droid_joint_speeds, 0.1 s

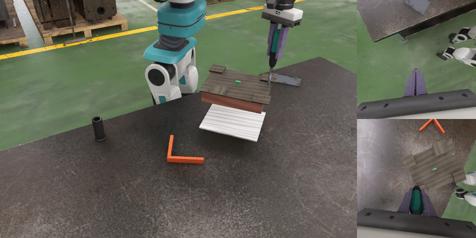R joints 111 44 -106 68 -76 94 141, 556 -347 317, 1 0 -100, -88 47 -1, 27. L joints 68 73 -54 110 -92 106 -15, 398 391 261, 0 1 -100, -76 -65 0, 2. Torso joints 404. Base. Camera 673 -1458 802, -33 73 -59, 91 41 0

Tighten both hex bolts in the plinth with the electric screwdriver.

[0.00, 0.04, 0.00, 0.05, -0.01, -0.01, 0.01, 0.87, 0.00, 0.00, 0.00, 0.00, 0.00, 0.00, 0.00, 1.00, 0.000, 0.000, 0.000, 0.00]
